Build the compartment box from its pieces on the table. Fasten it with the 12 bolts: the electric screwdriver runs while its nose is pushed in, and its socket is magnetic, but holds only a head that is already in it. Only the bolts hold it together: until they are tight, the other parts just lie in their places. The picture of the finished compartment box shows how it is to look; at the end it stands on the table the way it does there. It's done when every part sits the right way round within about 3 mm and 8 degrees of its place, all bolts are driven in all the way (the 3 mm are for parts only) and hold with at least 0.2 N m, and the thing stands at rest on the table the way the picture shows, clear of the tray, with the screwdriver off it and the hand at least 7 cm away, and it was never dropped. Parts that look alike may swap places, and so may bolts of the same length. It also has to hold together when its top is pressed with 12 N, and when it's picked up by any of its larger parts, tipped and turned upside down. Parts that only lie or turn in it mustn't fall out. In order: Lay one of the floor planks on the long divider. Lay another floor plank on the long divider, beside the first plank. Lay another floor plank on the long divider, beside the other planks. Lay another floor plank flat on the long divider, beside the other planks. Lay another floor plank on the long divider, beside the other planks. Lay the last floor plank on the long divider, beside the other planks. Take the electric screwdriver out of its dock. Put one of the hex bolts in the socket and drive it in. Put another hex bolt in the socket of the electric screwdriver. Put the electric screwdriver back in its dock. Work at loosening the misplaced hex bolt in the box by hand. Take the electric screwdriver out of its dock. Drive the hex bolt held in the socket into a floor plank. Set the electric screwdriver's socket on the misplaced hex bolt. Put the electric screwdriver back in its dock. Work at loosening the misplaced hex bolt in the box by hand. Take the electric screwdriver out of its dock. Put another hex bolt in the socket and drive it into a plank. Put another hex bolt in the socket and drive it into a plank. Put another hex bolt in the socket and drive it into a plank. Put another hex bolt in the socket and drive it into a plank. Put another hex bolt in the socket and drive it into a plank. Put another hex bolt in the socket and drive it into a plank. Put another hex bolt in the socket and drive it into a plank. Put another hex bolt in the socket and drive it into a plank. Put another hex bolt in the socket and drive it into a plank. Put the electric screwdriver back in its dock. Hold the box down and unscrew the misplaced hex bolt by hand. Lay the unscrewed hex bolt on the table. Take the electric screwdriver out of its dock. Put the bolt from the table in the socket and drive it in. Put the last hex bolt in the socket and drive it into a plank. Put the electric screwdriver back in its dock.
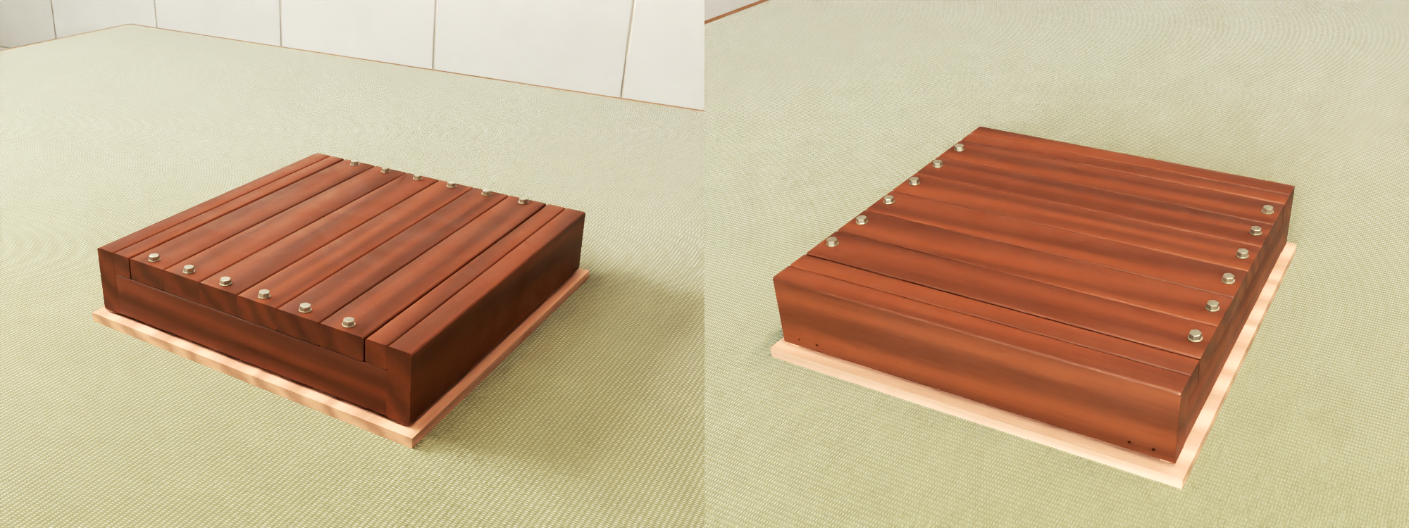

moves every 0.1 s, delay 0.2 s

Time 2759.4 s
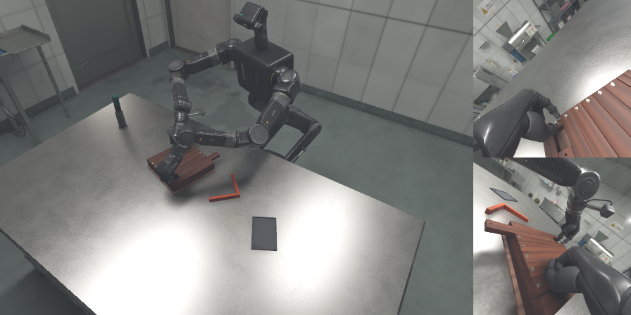C544 R433759532500593464495464407000t534568598i521543563m505540564r490538559l478537555e418716648 L426754480500600500576500565000t507464625i526444626m506455569r490458561l478460556e520722514

Lt508494499i496508498
hold
Li498505498
Lt507493498i497506497
hold
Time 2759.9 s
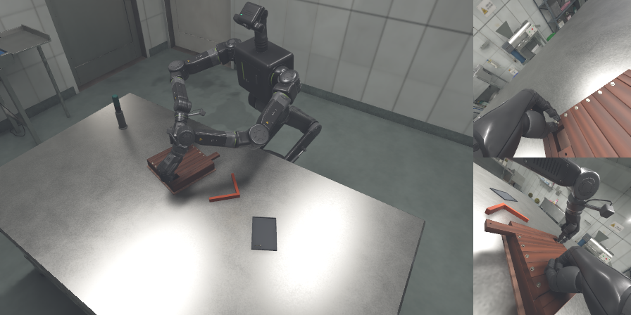C544 R433759532500593464496464407000t534568598i521543563m505540564r490538559l478537555e418716648 L426754480500600500576500565000t510461625i522448626m506455569r490458561l478460556e520722514

Lt507492497i498507497
Lt506491497i498508497
Lt506490497
hold
Rt498488509 Lt502500500i500499500
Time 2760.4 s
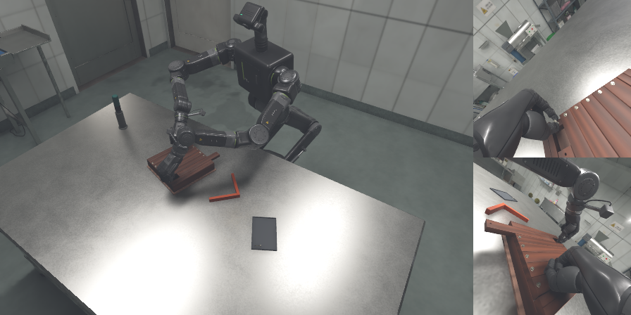C544 R433759532500593464496464407000t534568598i521543563m505540564r490538559l478537555e418716648 L426755480500600500576500565000t514463625i518447626m506455569r490458561l478460556e520723514

Lt501503499i500496500
Lt500505499i499495500
Lt498503500i501497500
Lt494501500i505499500
Lt490497500i508503500
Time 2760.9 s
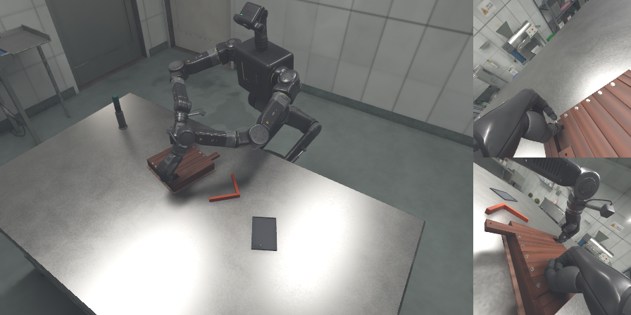C544 R433759532500593464496464407000t534568598i521543563m505540564r490538559l478537555e418716648 L426754480500600500576500565002t516466625i516443626m506455569r490458561l478460556e520722514

Lt490494500i508505500
Lt495494500i504505500
Lt502492499i499507498
Lt506490498i496510497
Lt507490498i495511497
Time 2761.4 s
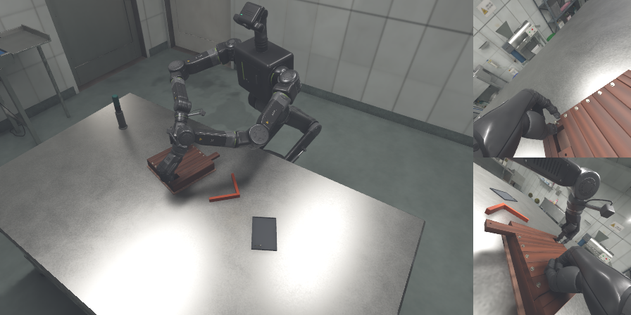C544 R433759532500593464496464407000t534568598i521543563m505540564r490538559l478537555e418716648 L426754480500600500576500565000t507465626i525445626m506455569r490458561l478460556e520722514

Lt507495499i497505499
Lt507495499
Lt507494498i498506497
Rt497489510 Lt507493498i498506497
Lt507492497i497507497
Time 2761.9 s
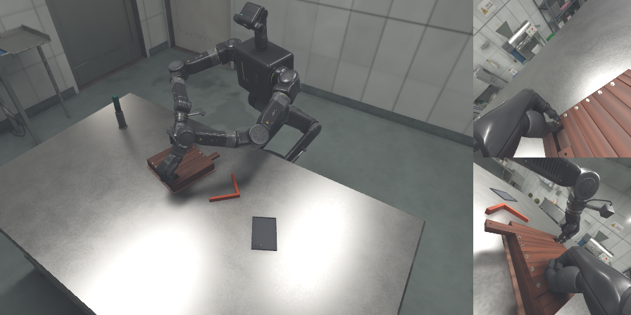C544 R433759532500593464496464407000t534568598i521543563m505540564r490538559l478537555e418716648 L426754480500600500576500565000t510461625i522449626m506455569r490458561l478460556e520722514

Lt507491497
hold
Rt498489509
hold
Lt501502500i499497500
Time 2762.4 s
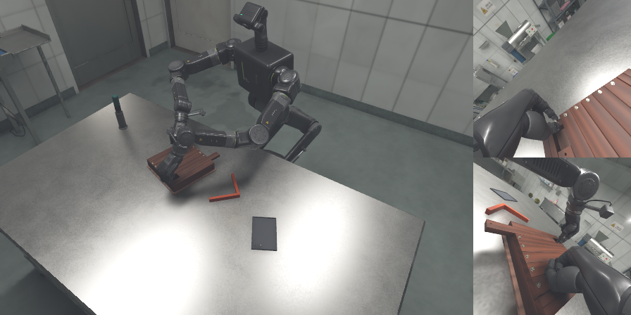C544 R433759532500593464496464407000t534568598i521543563m505540564r490538559l478537555e418716648 L426755480500600500576500565000t514463625i518447626m506455569r490458561l478460556e520723514

Lt501505500i498495500
Lt500504499
Lt496502499i503497499
Lt492499500i508501500
Lt490495500i509504500
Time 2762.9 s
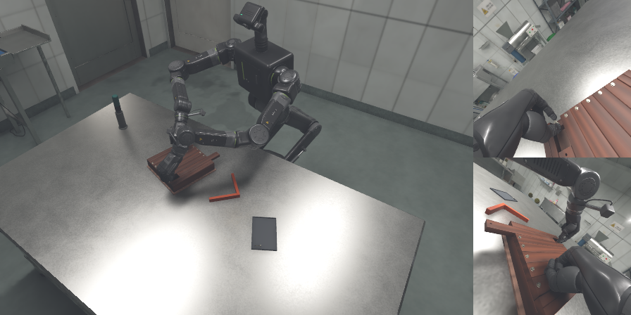C544 R433759532500593464496464407000t534568598i521543563m505540564r490538559l478537555e418716648 L426754480500600500576500565003t516467625i516443626m506455569r490458561l478460556e520722514

Lt493494500i506505500
Lt499493500i501506499
Lt504491499i496509498
Lt507490498i495511497
Lt507494499i496507498
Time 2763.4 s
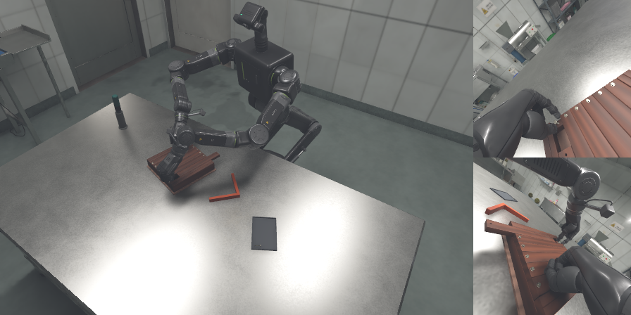C544 R433759532500593464496464407000t534568598i521543563m505540564r490538559l478537555e418716648 L426754479500600500576500565000t508463625i526445626m506455569r490458561l478460556e520722514

Lt508495499i498505498
Li498505498
Lt507493498i498506497
Lt507492497
Li498508497
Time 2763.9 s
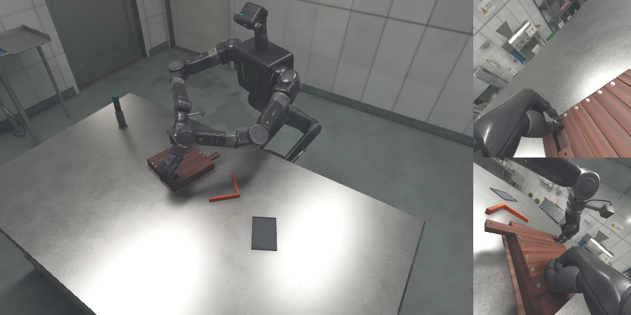C544 R433759532500593464496464407000t534568598i521543563m505540564r490538559l478537555e418716648 L426755480500600500576500565000t511461626i521448626m506455569r490458561l478460556e520722514

Li498508497
Lt506491497
hold
Lt502501499i499498500
Lt501504500i499495500
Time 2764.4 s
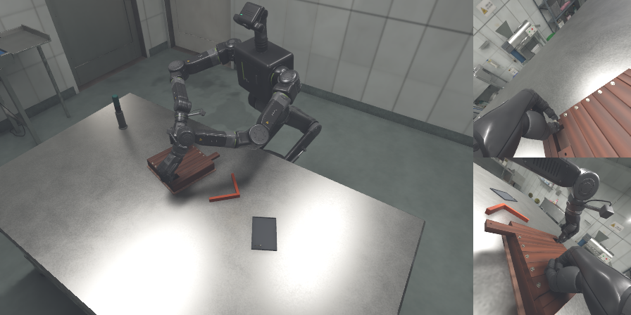C544 R433759532500593464496464407000t534568598i521543563m505540564r490538559l478537555e418716648 L426755479500600500576500565000t515463625i517447626m506455569r490458561l478460556e520723514

Lt500504500i499495500
Lt497503500i501497500
Lt493500500i506500500
Lt490496500i509503500
Lt491494500i508505500
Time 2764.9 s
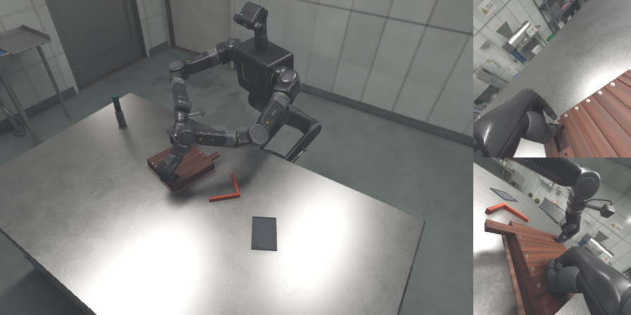C544 R433759532500593464496464407000t534568598i521543563m505540564r490538559l478537555e418716648 L426754480500600500576500565004t515467625i516442626m506455569r490458561l478460556e520722514

Rt499489509 Lt497493499i503506499
Lt503492498i498508498
Lt506490498i495511497
Lt508494499i495509498
hold
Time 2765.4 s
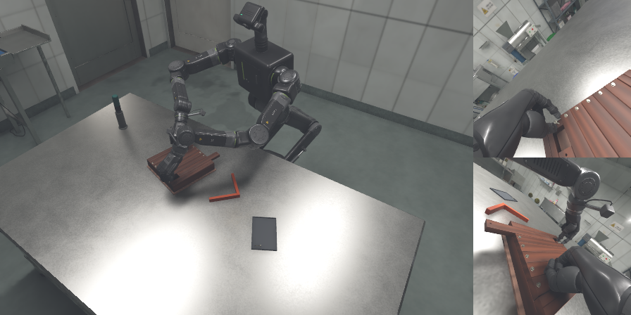C544 R433759532500593464496464407000t534568598i521543563m505540564r490538559l478537555e418716648 L426754479500600500576500565000t508462625i526445626m506455569r490458561l478460556e520722514

L500499500
Lt507493498i498506497
Li497506497
Rt498489509 Lt506491497
Lt506491497i498507497
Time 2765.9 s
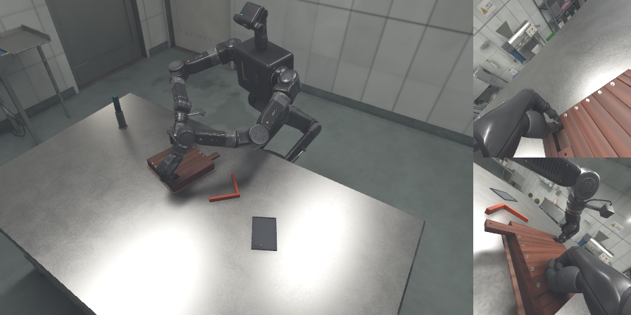C544 R433759532500593464496464407000t534568598i521543563m505540564r490538559l478537555e418716648 L426754480500600500576500565000t511462626i521449626m506455569r490458561l478460556e520722514

Lt505490496i499508497
hold
Lt501500499i499499500
Lt500503500i499497500
Lt499505500i499495500
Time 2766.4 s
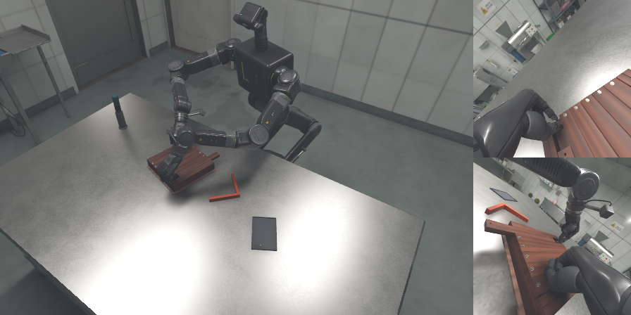C544 R433759532500593464496464407000t534568598i521543563m505540564r490538559l478537555e418716648 L426755480500600500576500565000t517463625i517447626m506455569r490458561l478460556e520723514

Lt498503500i500496500
Lt494501500i504498500
Lt491497500i508502500
Lt490495500i509505500
Lt495494500i506506500
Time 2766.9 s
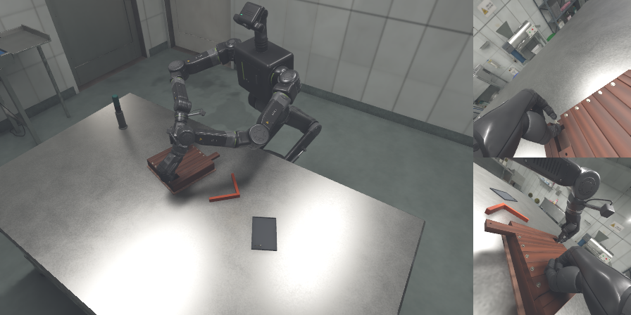C544 R433759532500593464496464407000t534568598i521543563m505540564r490538559l478537555e418716648 L426754479500600500576500565004t514468625i517442626m506455569r490458561l478460556e520722514

Rt498490509 Lt501493499i500506499
Lt505490498i496510497
Lt506490498i494512496
Lt507495499i496506498
Li497505498
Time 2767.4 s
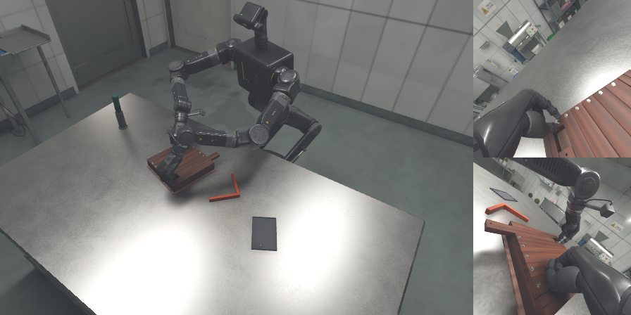C544 R433759532500593464496464407000t534568598i521543563m505540564r490538559l478537555e418716648 L426754479500600500576500565000t508461625i525447626m506455569r490458561l478460556e520722514

Rt498489509 Lt508494499i498505498
Lt507493498
Lt507492497i498507497
Lt506491497
Lt506490497i498508497
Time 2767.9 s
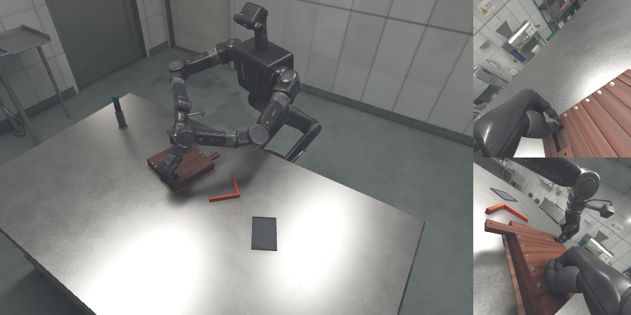C544 R433760532500593464496464407000t534568598i521543563m505540564r490538559l478537555e418716648 L426755480500600500576500565000t512462626i520448626m506455569r490458561l478460556e520722514

hold
Lt504490496
Lt499501499i499498500
Lt499505500i499495500
Lt498505500i499495500
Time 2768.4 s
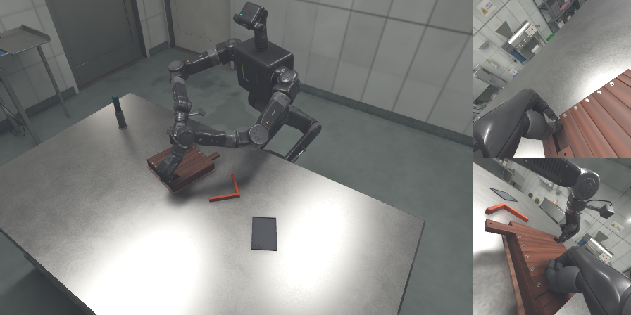C544 R433760532500593464496464407000t534568598i521543563m505540564r490538559l478537555e418716648 L426755480500600500576500565000t518463625i516447626m506455569r490458561l478460556e520723514

Lt496502500i503497500
Lt492499500i507500500
Lt490496500i509504500
Lt491494500i507505500
Lt498493499i502506499
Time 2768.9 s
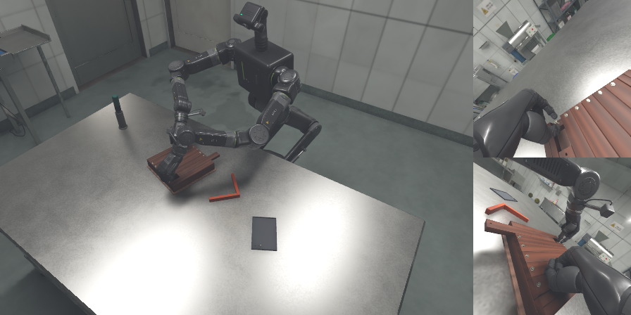C544 R433759532500593464496464407000t534568598i521543563m505540564r490538559l478537555e418716648 L426754479500600500576500565004t514467625i518442626m506455569r490458561l478460556e520722514

Lt503491499i497508498
Lt506490498i494511497
Lt508494499i496508498
Li498505498
Rt497489509 Lt507495498
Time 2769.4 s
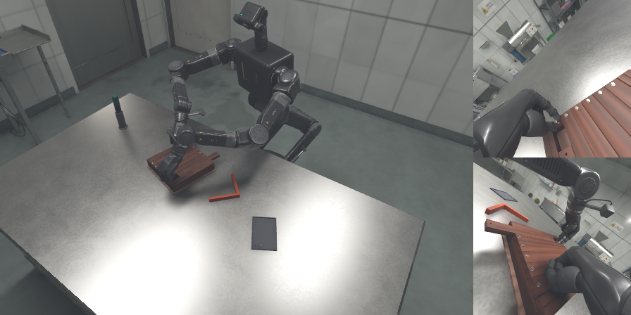C544 R433760532500593464496464407000t534568598i521543563m505540564r490538559l478537555e418716648 L426754480500600500576500565000t509460625i523449626m506455569r490458561l478460556e520722514

Lt507493497i498505497
Li497504498
Lt506490497i497504498
hold
Lt503491497i499501499
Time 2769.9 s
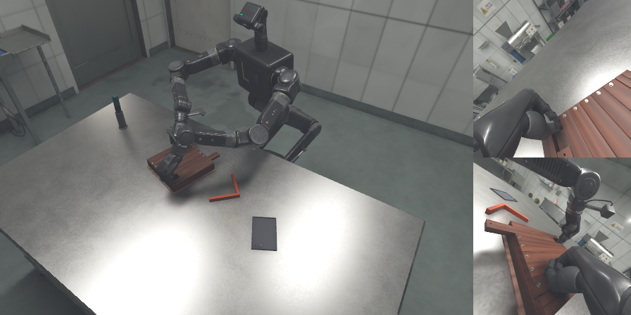C544 R433760532500593464496464407000t534568598i521543563m505540564r490538559l478537555e418716648 L426754480500600500576500565000t515463625i520453624m506455569r490458561l478460556e519723514

hold
Lt500501500i498491502
Lt500504500i498488502
Rt498488509 Lt500506500i498487502
Lt498504500i500491501
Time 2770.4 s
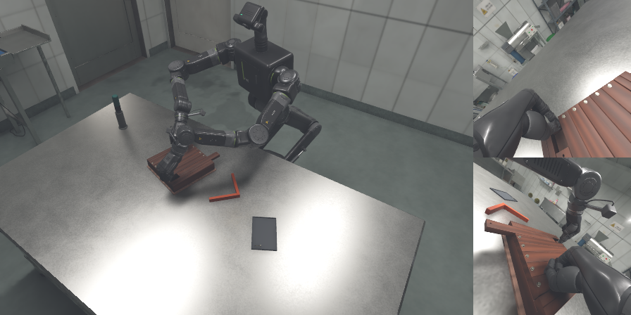C544 R433760532500593464495464407000t534568598i521543563m505540564r490538559l478537555e418716648 L425754481500600500576500565000t516462625i518454624m506455569r490458561l478460556e519722514

Lt494501500i505496500
Lt490497499i508499499
Lt490494500i508501499
L500499500t495494500i504503499
Lt501492499i499505499
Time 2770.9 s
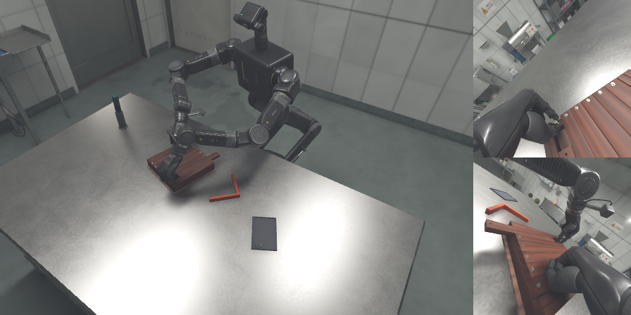C544 R433759532500593464496464407000t534568598i521543563m505540564r490538559l478537555e418716648 L426754479500600500576500565002t512467625i520446627m506455569r490458561l478460556e520722514

Lt505490498i496509498
Rt498489510 Lt507491498i496510497
Lt507495499i497505498
Lt507495499
Lt508494499i498505498
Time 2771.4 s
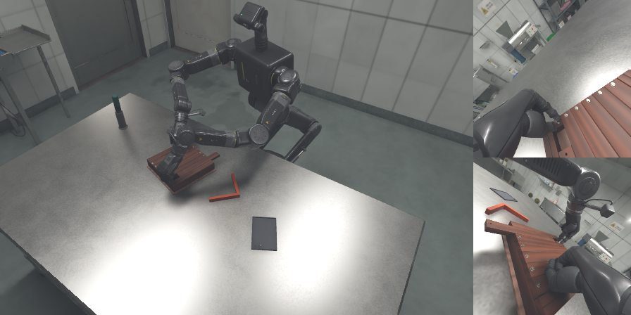C544 R433759532500593464496464407000t534568598i521543563m505540564r490538559l478537555e418716648 L426754479500600500576500565000t509460625i523449626m506455569r490458561l478460556e520722514

Lt508492498i498505498
Lt508491497
Lt508490496i498505497
hold
Rt498489509
